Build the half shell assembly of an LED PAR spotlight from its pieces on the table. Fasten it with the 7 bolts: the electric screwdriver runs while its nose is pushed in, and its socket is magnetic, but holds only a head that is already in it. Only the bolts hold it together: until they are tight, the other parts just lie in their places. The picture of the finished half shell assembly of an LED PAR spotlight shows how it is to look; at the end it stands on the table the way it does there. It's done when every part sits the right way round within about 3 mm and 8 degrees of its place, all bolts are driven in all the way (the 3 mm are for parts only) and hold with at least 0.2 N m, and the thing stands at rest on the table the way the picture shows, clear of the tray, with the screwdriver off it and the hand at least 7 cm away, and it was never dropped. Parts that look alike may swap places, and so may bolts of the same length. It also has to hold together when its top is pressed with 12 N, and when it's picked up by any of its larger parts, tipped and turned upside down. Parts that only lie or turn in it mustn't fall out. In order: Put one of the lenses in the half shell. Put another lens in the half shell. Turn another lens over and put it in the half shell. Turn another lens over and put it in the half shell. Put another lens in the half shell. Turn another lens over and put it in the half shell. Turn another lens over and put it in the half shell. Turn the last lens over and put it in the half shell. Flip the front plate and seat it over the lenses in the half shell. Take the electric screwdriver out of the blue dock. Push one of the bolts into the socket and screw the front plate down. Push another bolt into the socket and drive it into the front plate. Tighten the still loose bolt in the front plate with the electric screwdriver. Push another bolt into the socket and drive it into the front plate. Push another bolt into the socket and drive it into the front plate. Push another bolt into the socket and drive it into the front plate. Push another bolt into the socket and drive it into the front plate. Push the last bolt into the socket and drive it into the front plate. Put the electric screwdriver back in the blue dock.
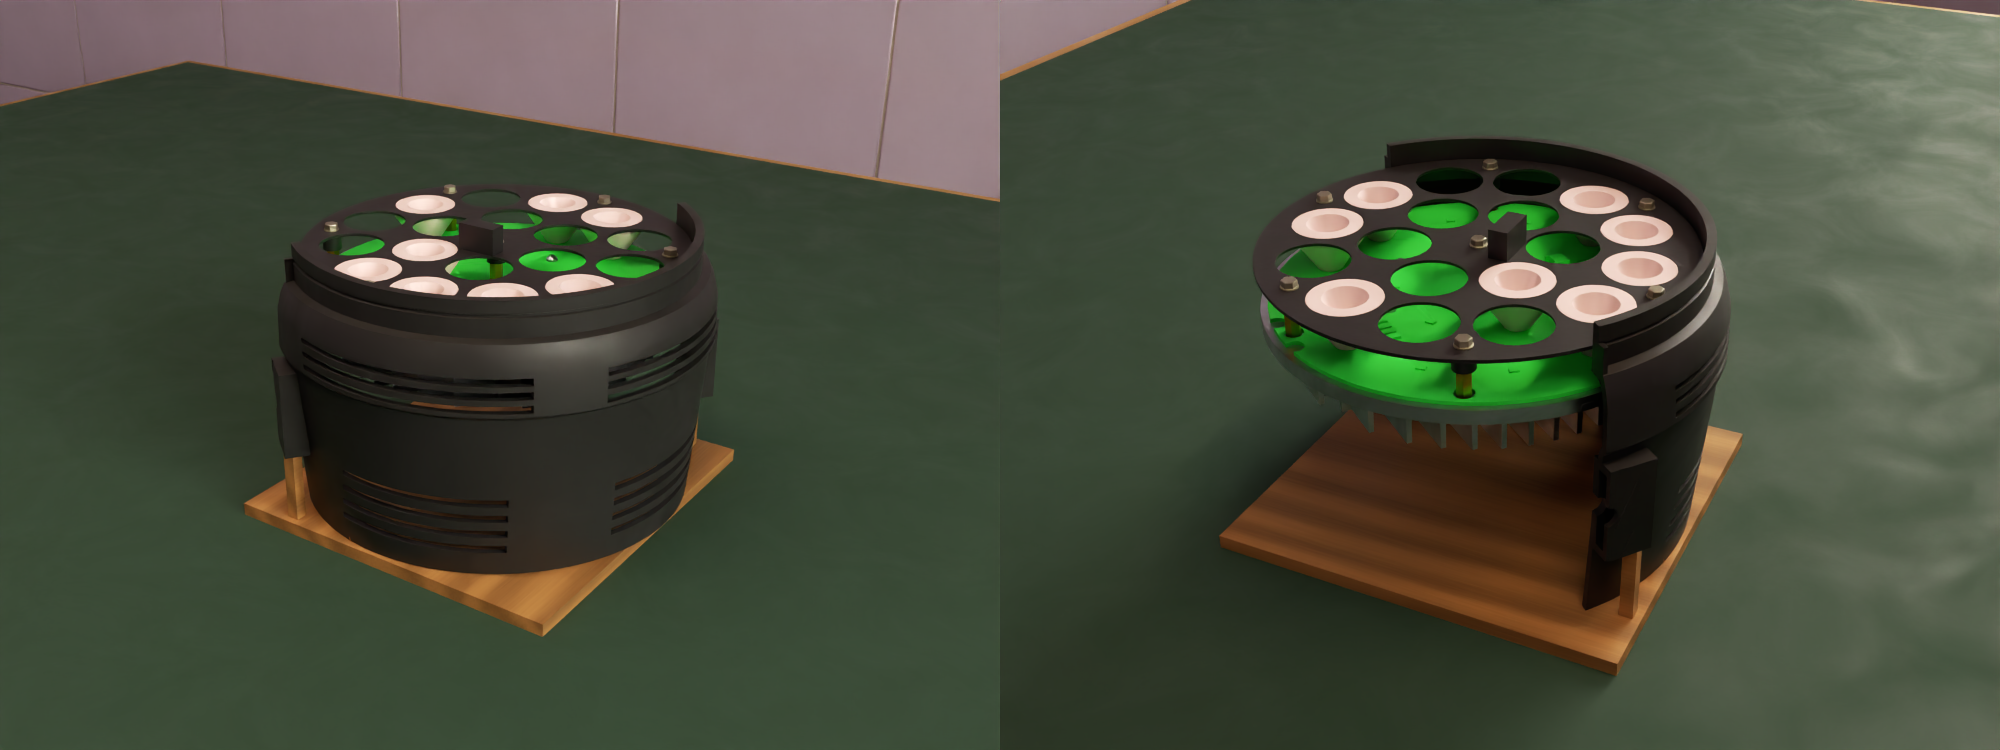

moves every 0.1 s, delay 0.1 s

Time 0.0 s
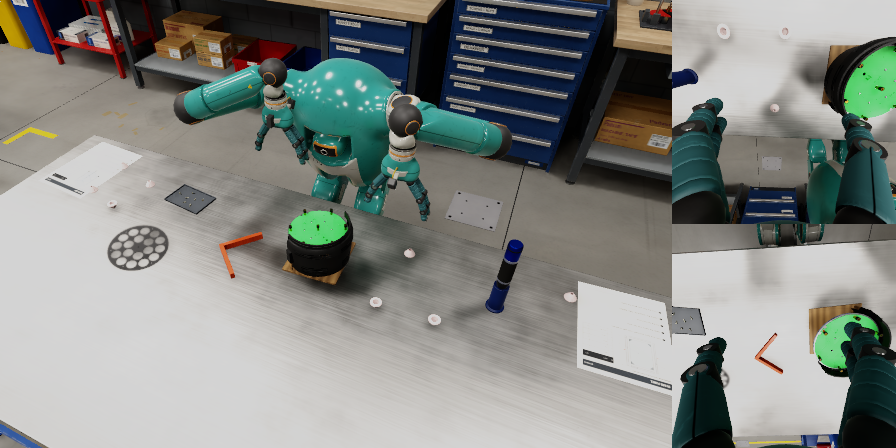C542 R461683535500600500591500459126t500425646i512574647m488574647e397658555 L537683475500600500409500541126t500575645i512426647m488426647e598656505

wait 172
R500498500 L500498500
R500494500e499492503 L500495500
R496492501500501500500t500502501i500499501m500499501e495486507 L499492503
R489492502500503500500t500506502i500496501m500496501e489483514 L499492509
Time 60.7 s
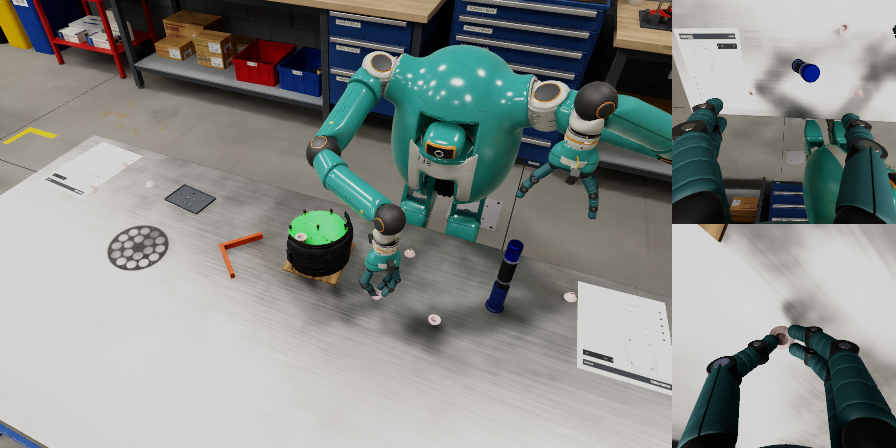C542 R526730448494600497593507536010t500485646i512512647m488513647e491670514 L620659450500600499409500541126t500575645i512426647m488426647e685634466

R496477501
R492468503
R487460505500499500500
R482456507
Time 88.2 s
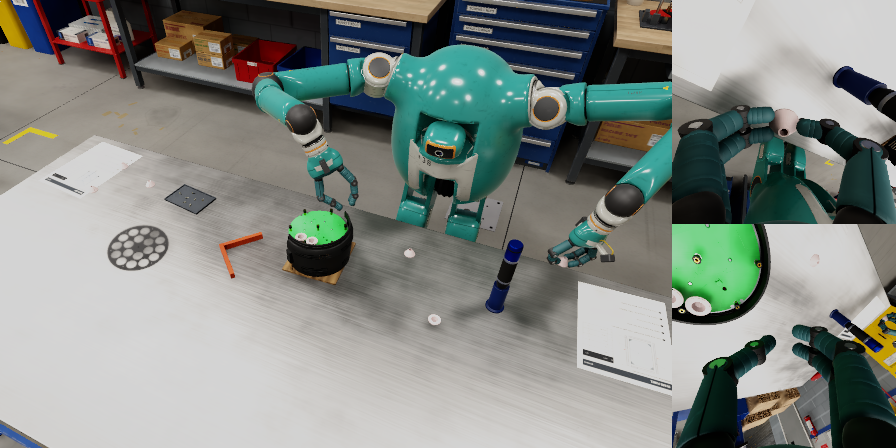C542 R509684485553579470585451518017t500482646i512517647m488517647e451652570 L640712458470595513407474473021t500521629i512483630m488482630e706621495

R536474506498510464500e499514524 L472455507510494513500
R536474506500509463500 L472455507510494513500m500503499
R536474505502507462500 L472456508510494513500
R535476504503505464500 L473457508511494513500
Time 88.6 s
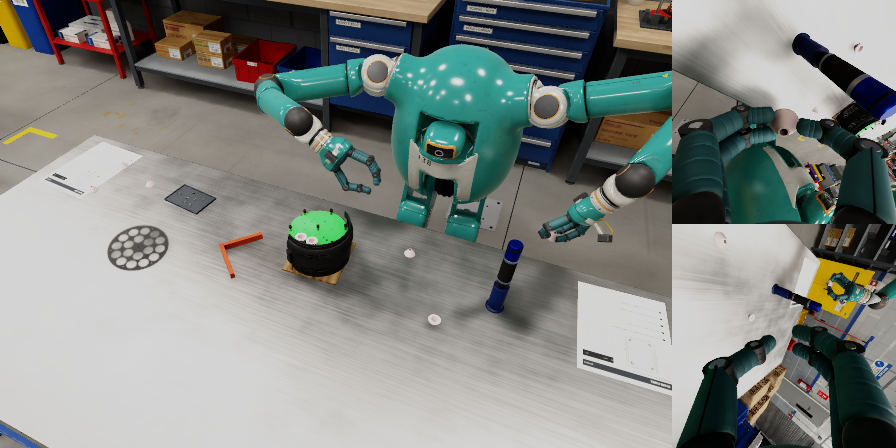C542 R525672487581543461549413508017t500482646i512517647m488517647e451661579 L628692462452585521416462461021t500521629i512483630m488483630e706616498

R534479503503503468500 L473456507511494513500t500497499
R532484501502501474500e508532495 L473456507511495513500
R528489498501500482500 L472456508511495513500
R521494496501500490500 L472459509512495513500
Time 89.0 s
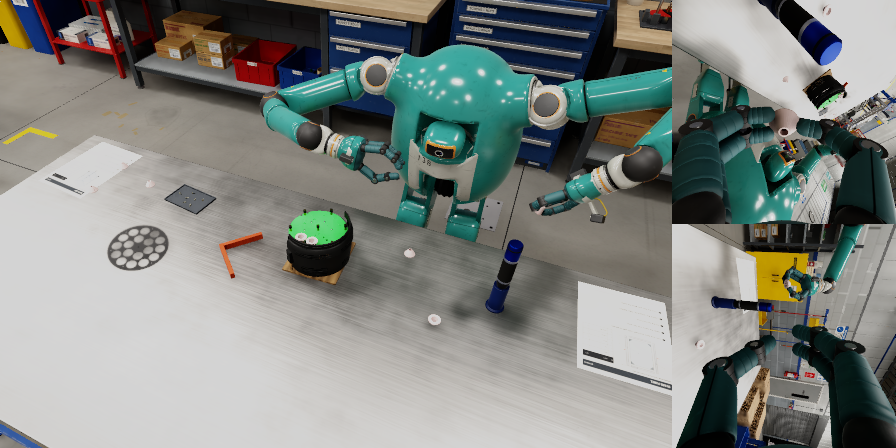C542 R539664488591511459514401503017t500482646i512517647m488517647e454673577 L615673465435570529428455448021t500521629i512483630m488483630e706615499

R514497496 L471461508512496513500
R507500498 L468469509512496513500
R503500499 L462478510512496513500
L456490512512497512500
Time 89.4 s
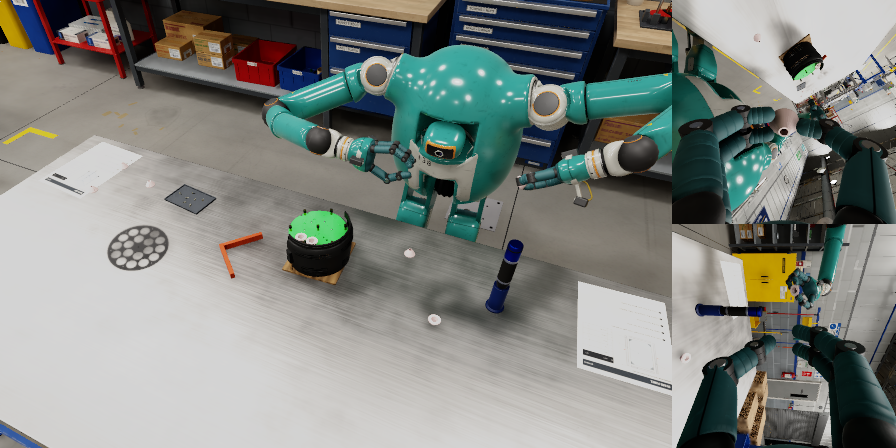C542 R543663487591508459510401503017t500482646i512517647m488517647e455675574 L601659469421551535440452435021t500521629i512483630m488483630e705620494

L452500512513497512500e491537467
L450506512513497512500
L449509514513497512500t500497499
L449509515512497512500
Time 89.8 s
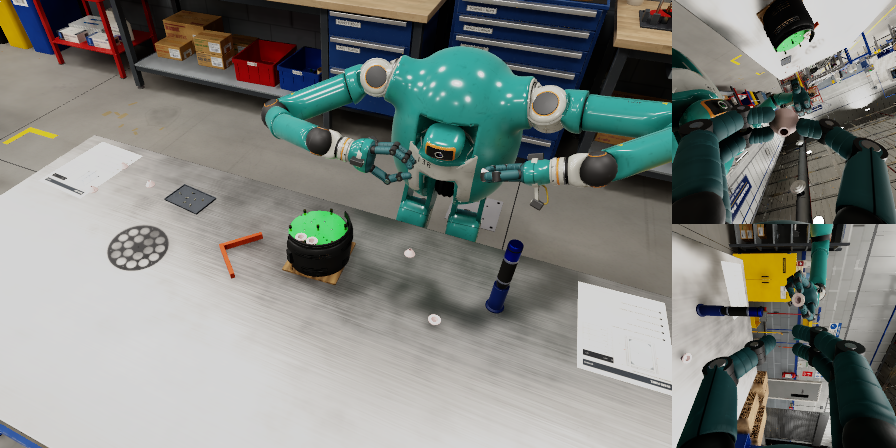C542 R543663486591508459510401502017t500482646i512517647m488517647e454676574 L582659474414532540450456426021t500521629i512483630m488483630e702633483

L449510514512498512500m500503499
L452509514512499511500
L456509513511499509500
L465508510508498507500
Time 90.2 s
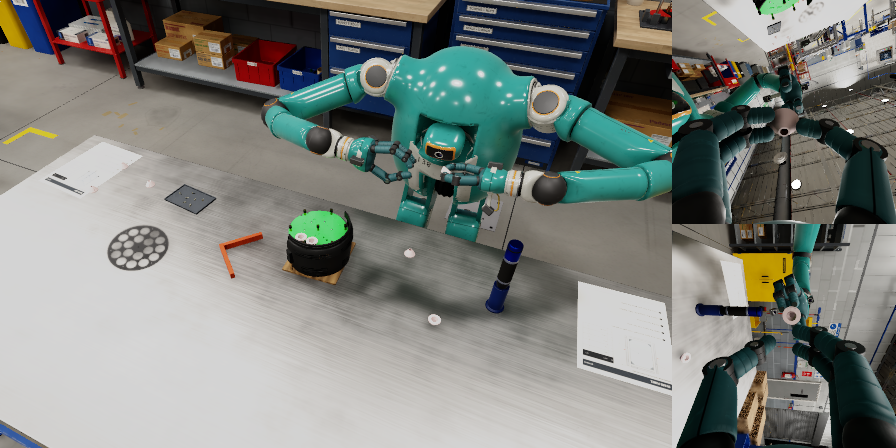C542 R543663486591508459510401503017t500482646i512517647m488517647e454675574 L558663481409507542458463417021t500521629i512483630m488483630e685659466

L476505507506499505500
L488504504503499503500
L496502501
hold
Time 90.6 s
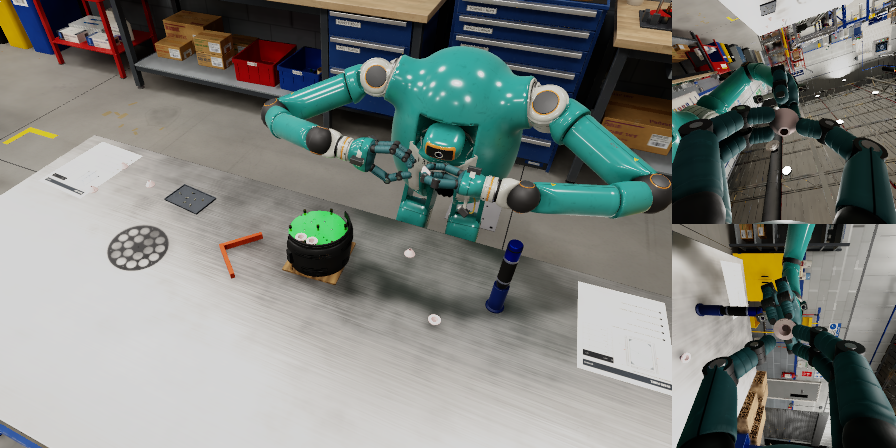C542 R543663487591508459510401503017t500482646i512517647m488517647e454675574 L551664483409500541461466414021t500521629i512483630m488483630e680666464

hold
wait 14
R502500499
R505500498
R508500496
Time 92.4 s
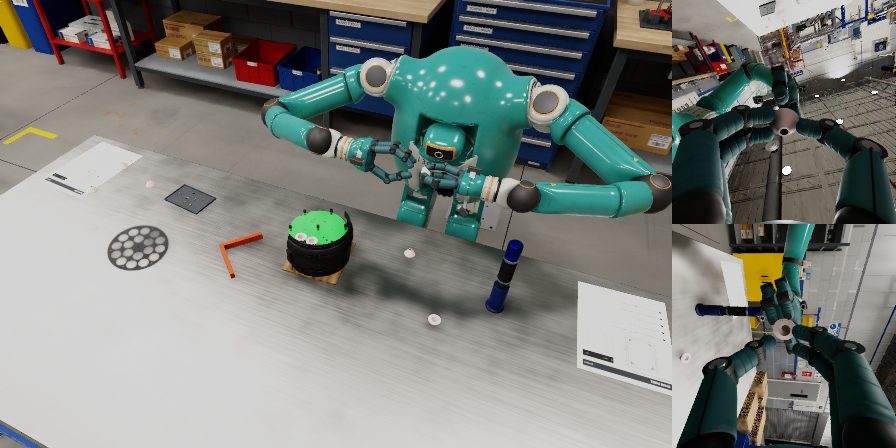C542 R543663486591508459510401503017t500482646i512517647m488517647e454675573 L552664483409500541462466414021t500521629i512483630m488483630e680666464

R509500496
R508500496
R506500497
hold
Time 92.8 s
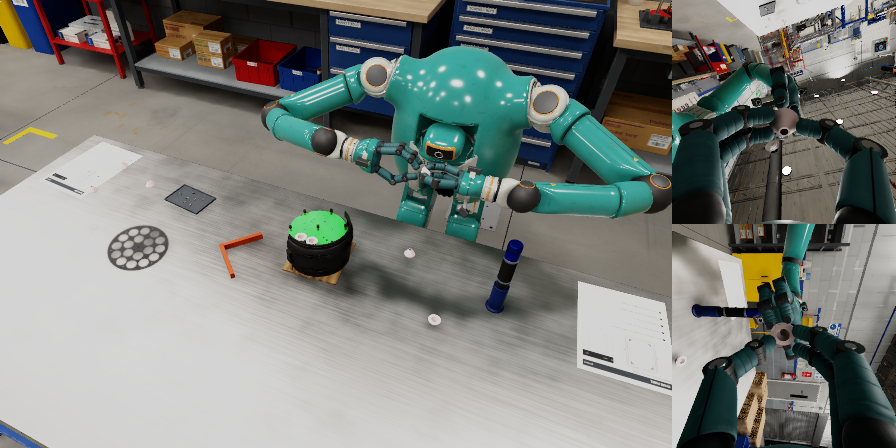C542 R547663485591508459510401503017t500482646i512517647m488517647e455675570 L552664483409500541462466414021t500521629i512483630m488483630e680666464

R500500500500500501500
hold
hold
Li500502500
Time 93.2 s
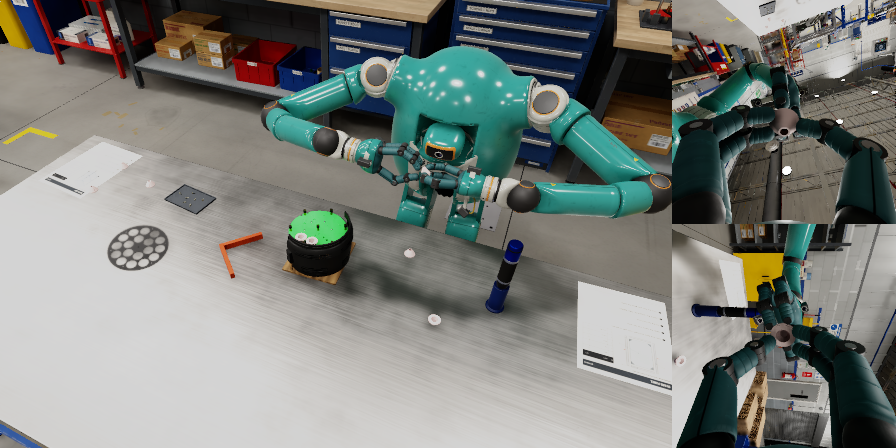C542 R547663485591509459511401503017t500482646i512517647m488517647e455675570 L552664483409500541462466414021t500521629i512483630m488483630e680666464

hold
hold
hold
hold
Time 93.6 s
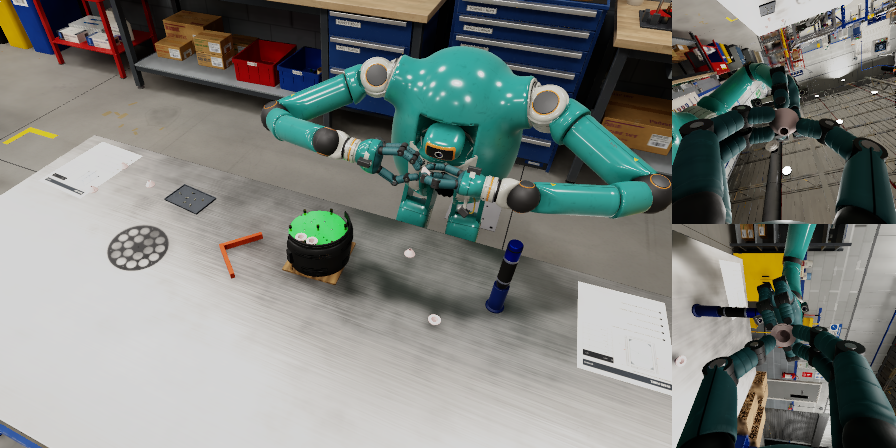C542 R547663485591509459511401503017t500482646i512517647m488517647e455675570 L552664483409500541462466414021t500521629i512483631m488483630e680666464

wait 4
R501500500
R502500500
R502500500
R502500500
hold
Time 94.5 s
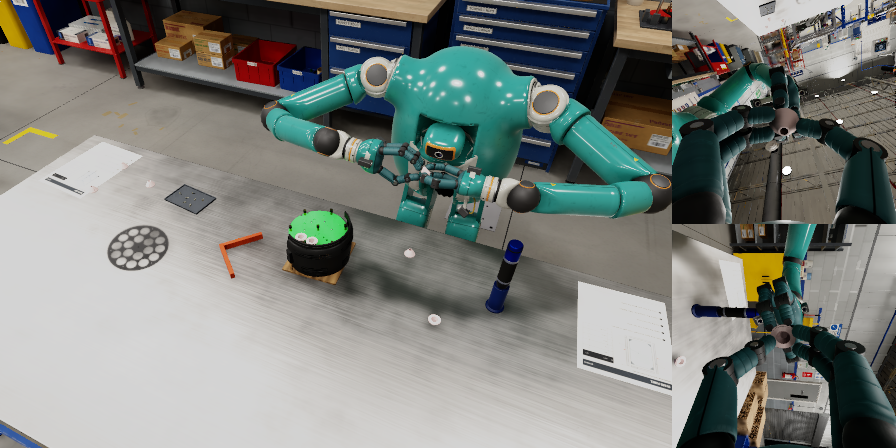C542 R548663485591509459511401503017t500482646i512517647m488517647e455675569 L552664483409500541462466414021t500521629i512483631m488483630e680666464

R502500499
hold
R501500499
R501500499
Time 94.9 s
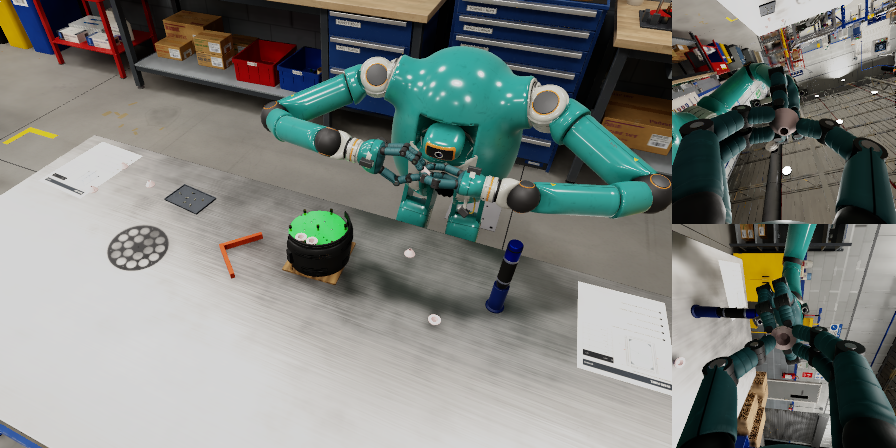C542 R548663484591509459511401503017t500482646i512517647m488517647e455675569 L552664483409500541462466414021t500521629i512483631m488483630e680666464

R502500499
R500500500
hold
hold
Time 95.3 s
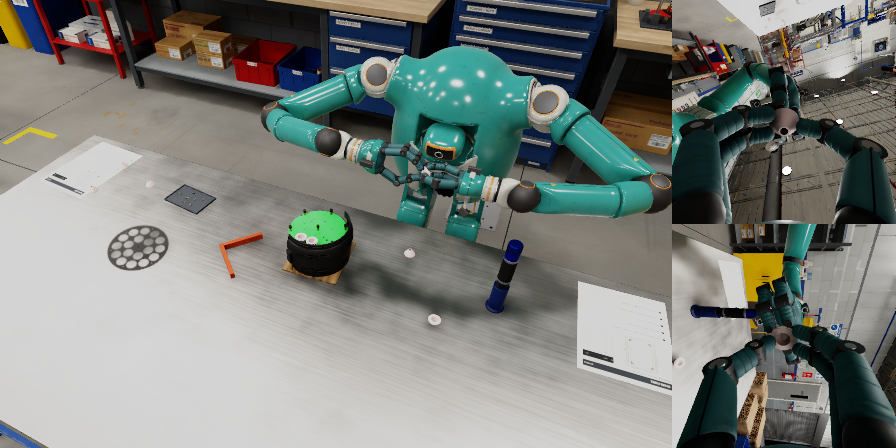C542 R549663484591509459511401503017t500482645i512517647m488517647e455675568 L552664483409500541462466414020t500521629i512483631m488483630e680666464

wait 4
Li500503499
Rt500503500i500497500m500496500
Rt500505500i500495500m500495500
Ri500495500m500495500 Li500502499
Rt500505500i500495500m500494500
Rt500499500i500500499m500494500
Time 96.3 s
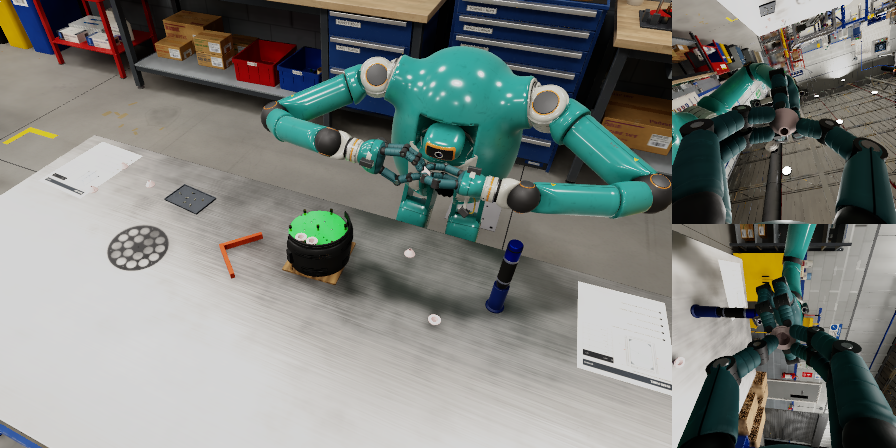C542 R548663484591509459511401503011t500486646i512514647m488514647e455675569 L552664483409500541462466414020t500521629i512483630m488483630e680666464

Ri500500499m500493499
Rm500491498
Rt500504499i500498500m500495498
Rt500507498i500496499m500494497 Li500503499
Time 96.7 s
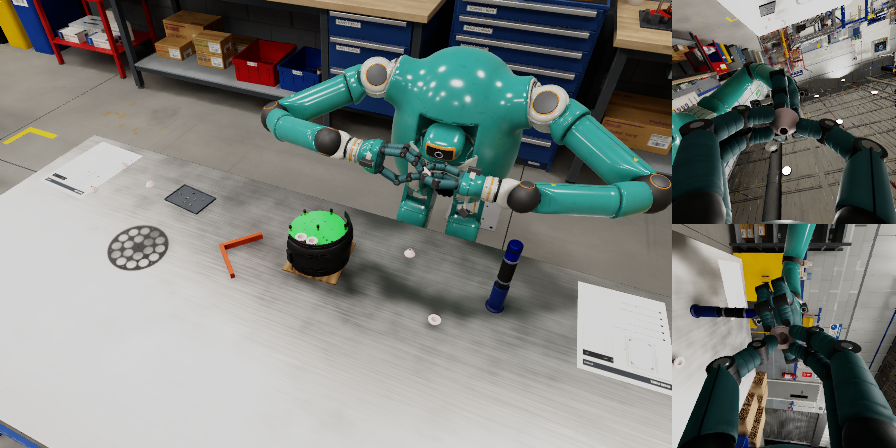C542 R548663484591509459511401503011t500485646i512513646m488512648e455675569 L552664483409500541462466414020t500520629i512483630m488483630e680666464

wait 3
Lt500499500i500501500m500501500
Lt500501500i500499500m500499500
Lt500502500i500498500m500498500
Lt500504500i500497500m500497500
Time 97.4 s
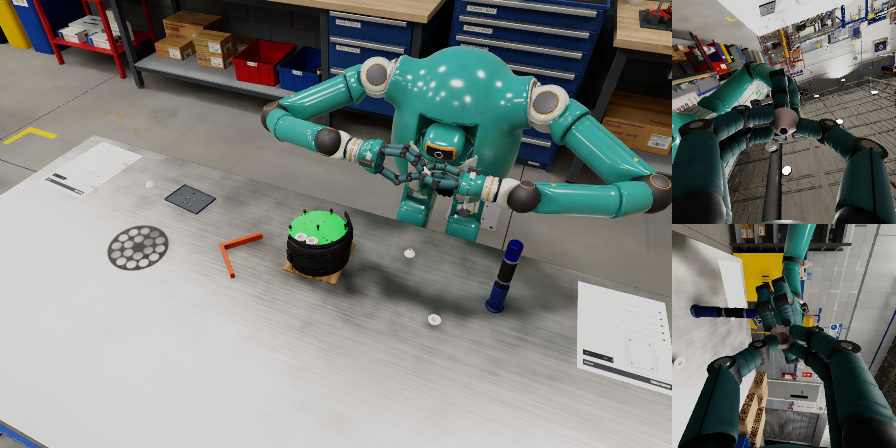C542 R548663484591509459511401503010t500486646i512514647m488513648e455675569 L552664483409500541462466414022t500521629i512482630m488482630e680666464

Lt500505500i500496500m500495500
Li500493500m500494500
Lt500502500i500493500m500496500
Li500496500
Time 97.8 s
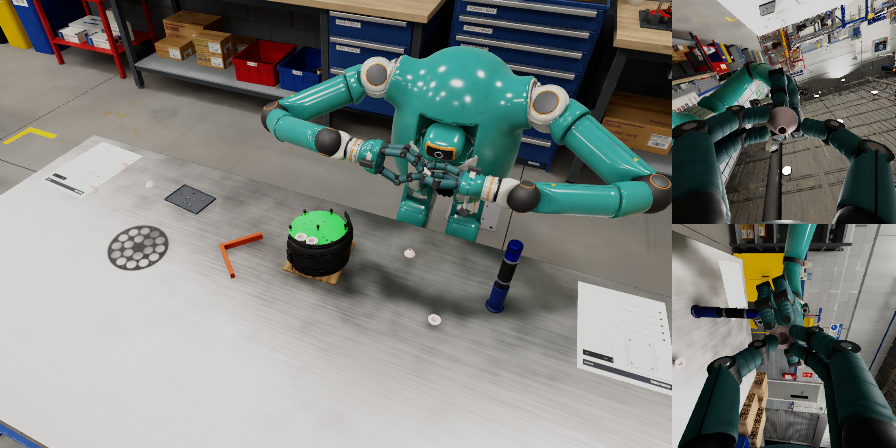C542 R549663484591509459511401503010t500485646i512513647m488513648e455675568 L552664483409500541462466414033t500526629i512476630m488476630e680666464

Li500499500
hold
hold
hold
Lt500499500
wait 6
R497500501500500501500 L503500499
R493501502499500502500 L508500497
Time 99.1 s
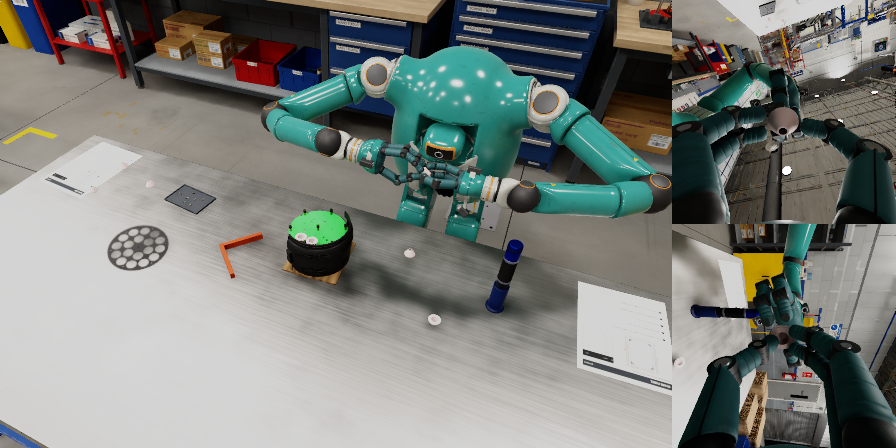C542 R548663484591510459512401503010t500485646i512513647m488513648e455674569 L552664482409500541462466414033t500525629i512475630m488476630e680666464

R485505502497500508500 L517498493498500496500
R479509502495499515500 L526496490496500491500
R473514501492497523500 L536492487493500484500
R470520500490496529500 L543490485490500478500
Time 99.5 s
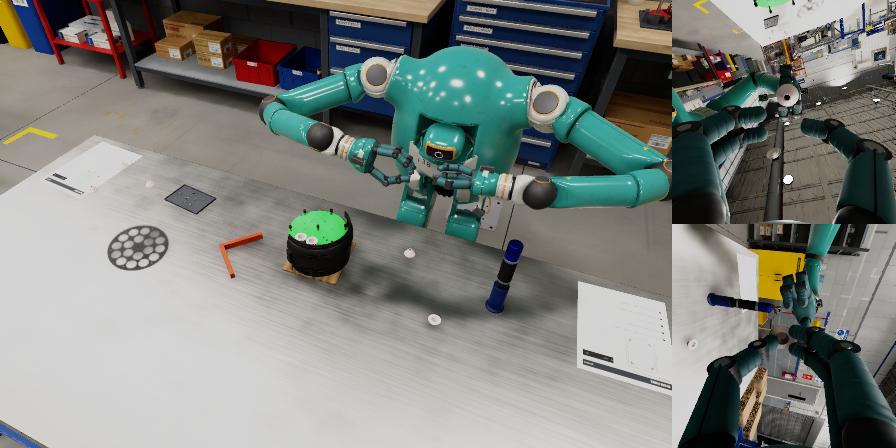C542 R540668485588525460532406511010t500485646i512513647m488513648e453669572 L563663478410515540457466416033t500525629i512475630m488476630e689652468

R468522498489494532500e494471501 L546488484488501474500
R469523498490491533500 L547488484487501471500
R468523497492489534500 L548490484486500469500
R468523496493488534500 L548494484486500469500
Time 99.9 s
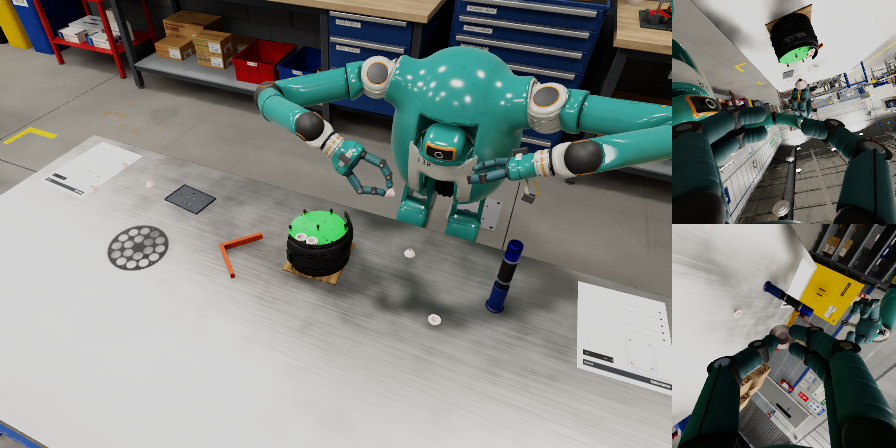C542 R526678484572558463569434530010t500485646i512513647m488513648e451659571 L583659472425557533444472422033t500525629i512475630m488476630e697629479

R469523496494486533500 L546501484486500469500
R470523497496484532500 L545508484486500469500
R471523497498482531500 L544513485486501469500
R470523496499480531500 L544516486486501469500
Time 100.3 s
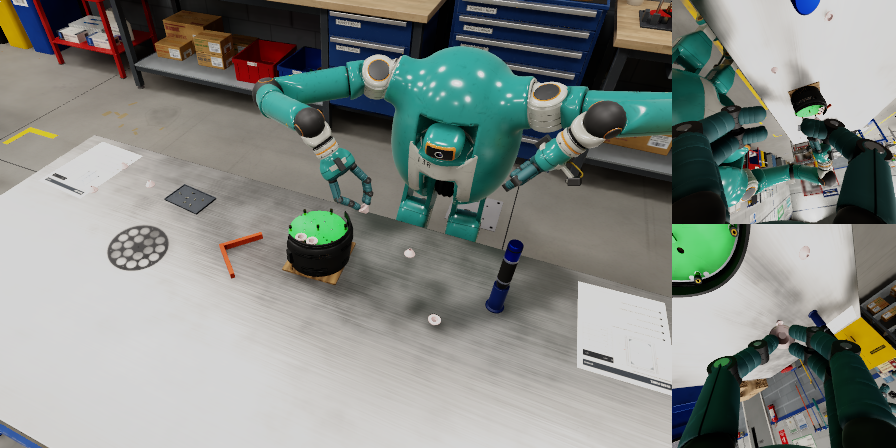C542 R513688483549582471581469549010t500485646i512513647m488512648e451655566 L602661466453586520435482426033t500525629i512475630m488476630e698625481

R471523496501479530500e505492476 L541517487487500471500
R471523496503479529500 L536517487488500474500
R473522497505480527500 L528513490491501479500
R475521497506482524500 L518508493494501486500
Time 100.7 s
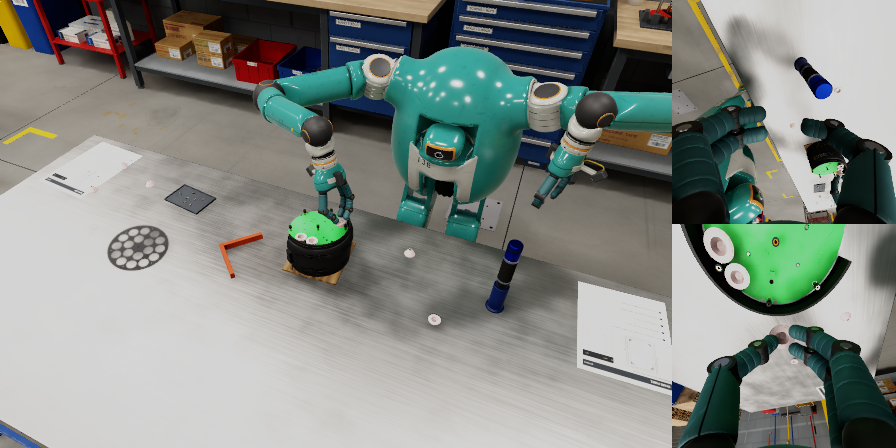C542 R498699481513598485565503576010t500485646i512513647m488512648e454652555 L621669459493600502431497428033t500525629i512475630m488476630e695624478

R481516497505486518500 L509505497497500492500
R488511498504490512500
R493506500502495506500
R498502500
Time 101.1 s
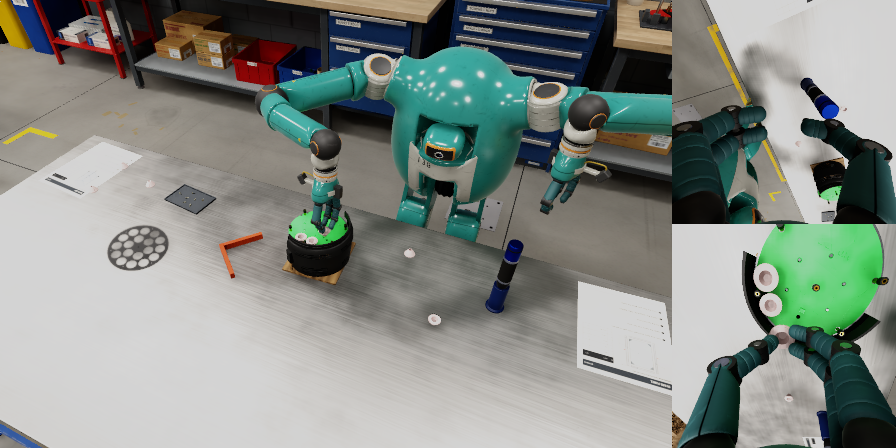C542 R492704481496600491551510586010t500485646i512513647m488512648e456652550 L624670459500600500431500428033t500525629i512475630m488476630e695625477

hold
hold
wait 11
R500501500
R500504500500500501500
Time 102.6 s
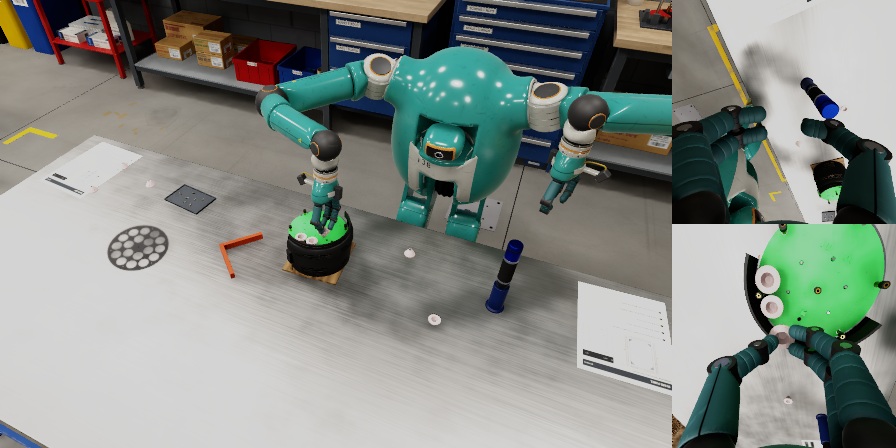C542 R492705481496600491551510585010t500485646i512513647m488512648e456652550 L623670459500600500431500428033t500525629i512475630m488476630e694625477

R500508500
R501512500501500500500
R501514499
R500514499
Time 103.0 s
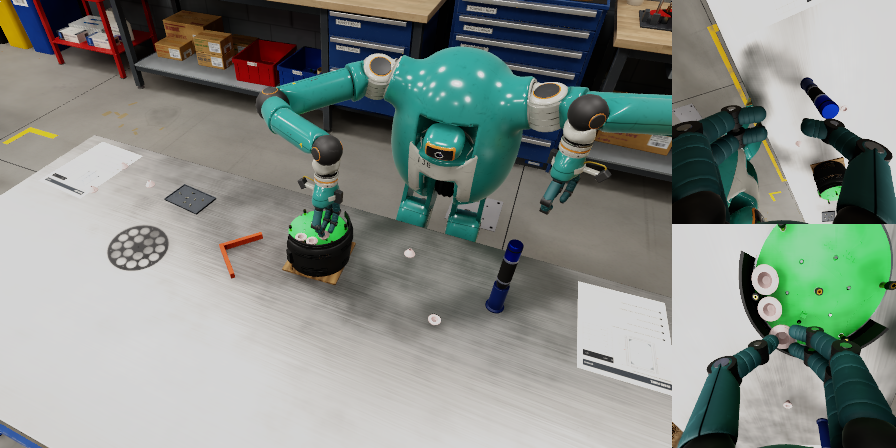C542 R492709481495600492551509586010t500485646i512513647m488512648e456655549 L623670459500600500431500428033t500525629i512475630m488476630e695625477

R500512500
R500508500
R500505500
hold
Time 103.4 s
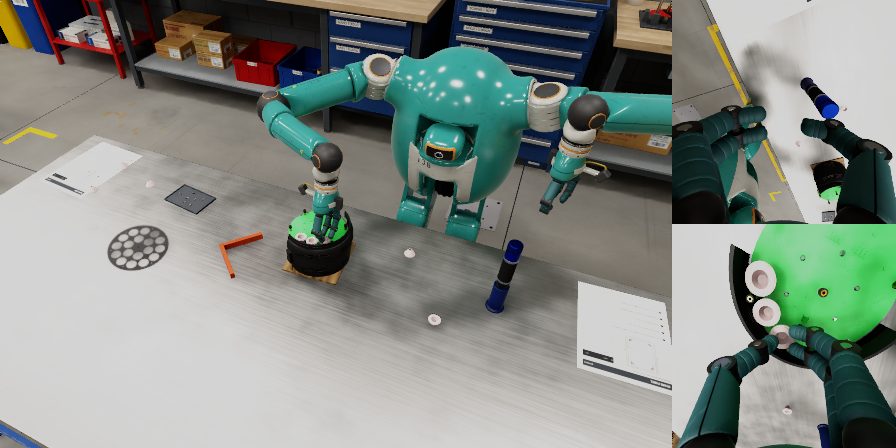C542 R492713480495600492551509586010t500485646i512513647m488512648e456657549 L623670459500600500431500428033t500525629i512475630m488476630e694625477

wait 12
R500501500
hold
R500502501
hold
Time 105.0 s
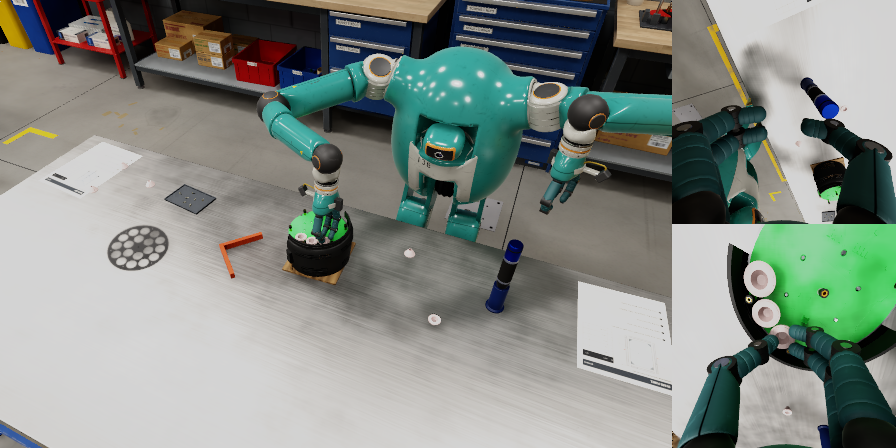C542 R492713481495600492551509586010t500485646i512513647m488512648e456657549 L623670459500600500431500428033t500525629i512475630m488476630e694625477

R500501500
R500500500
hold
hold
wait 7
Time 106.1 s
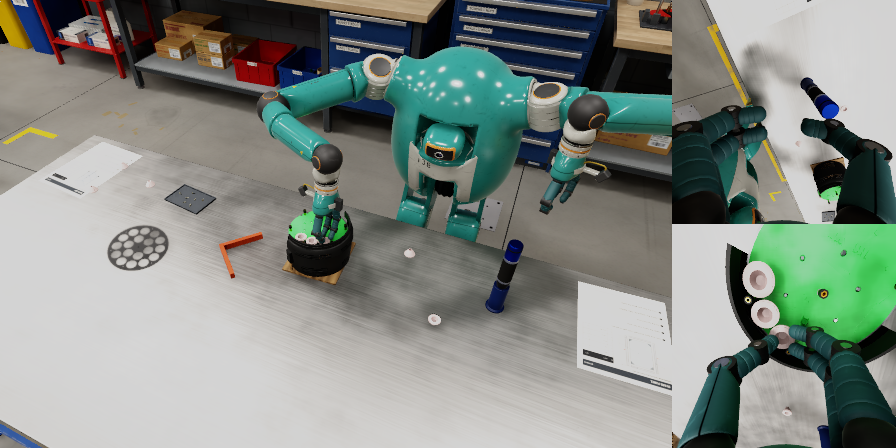C542 R492714481495600492551509586010t500485646i512513647m488512648e456657549 L623670459500600500431500428033t500525629i512475630m488476630e694625477

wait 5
Rt500504498i500497499m500495498
Rt500501499i500501500m500500499
Rt500497499i500503500m500504499
Ri500504500m500505499
Rt500497500i500503500
Rm500502500
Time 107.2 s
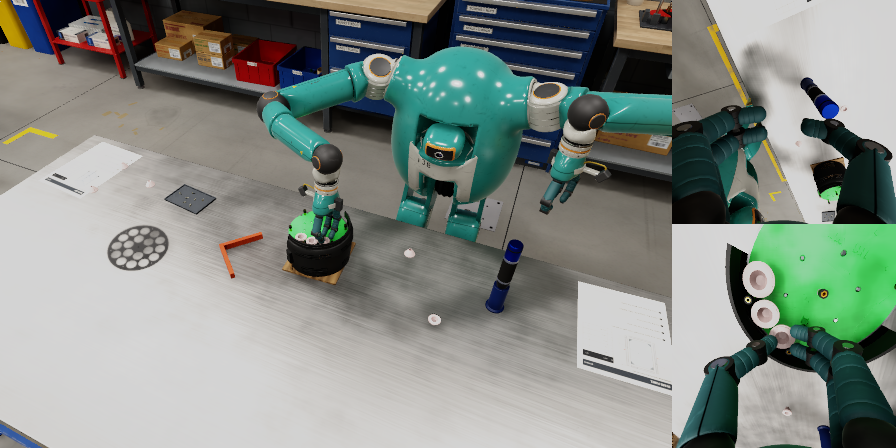C542 R492714481495600492551509586016t500483645i512516647m488516646e456657549 L623670459500600500431500428033t500525629i512475630m488476630e695625477

hold
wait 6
R500496500
R500491500
R500488500
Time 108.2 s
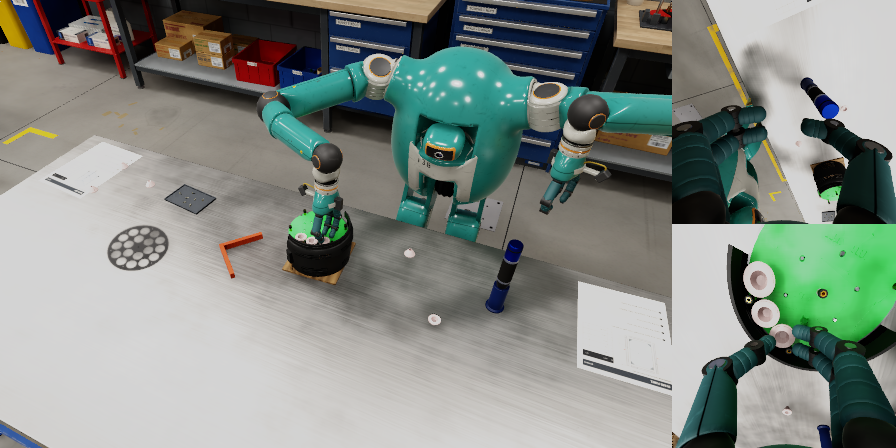C542 R492712481495600492551509586018t500482645i512517647m488517646e456656549 L623670459500600500431500428033t500525629i512475630m488476630e694625477

R500488500
R500491500
hold
hold
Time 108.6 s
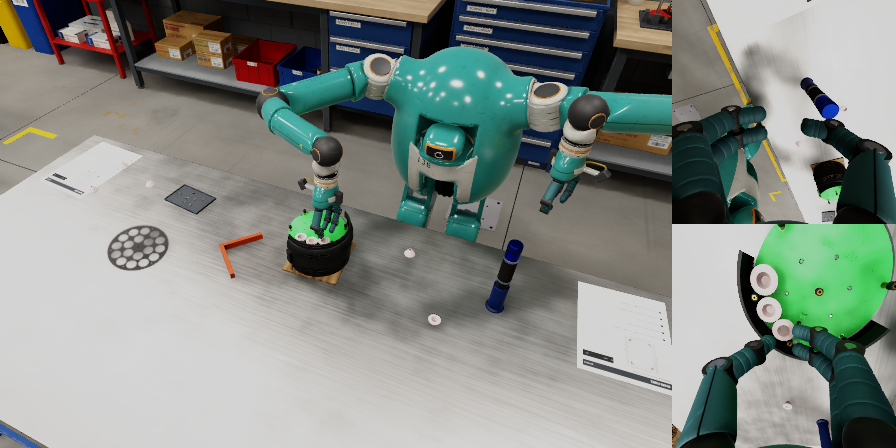C542 R492708481495600492551509586018t500482645i512517647m488517646e456654549 L623670459500600500431500428033t500525629i512475630m488476630e695625477

hold
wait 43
R500493500
R500482500
R499479500
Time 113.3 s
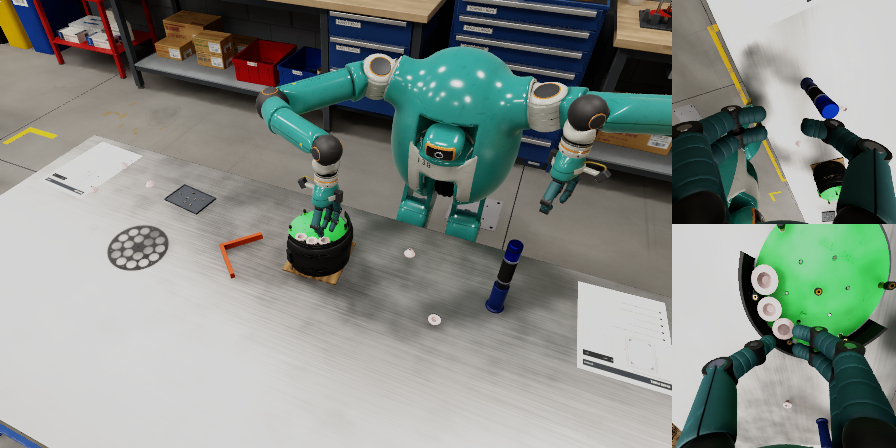C542 R492705481495600492551509586018t500482645i512517647m488517646e456653549 L623670459500600500431500428033t500525629i512475630m488476630e694625477

hold
hold
hold
hold
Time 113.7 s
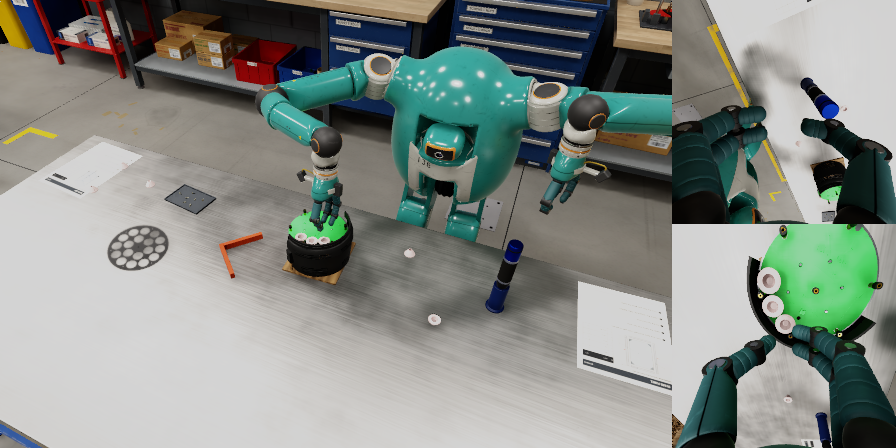C542 R492702481495600492551509586018t500482645i512517647m488517646e456652549 L623670459500600500431500428033t500525629i512475630m488476630e695625477

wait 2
B500498500
B499492500
R500500500 B499484500
B498477500
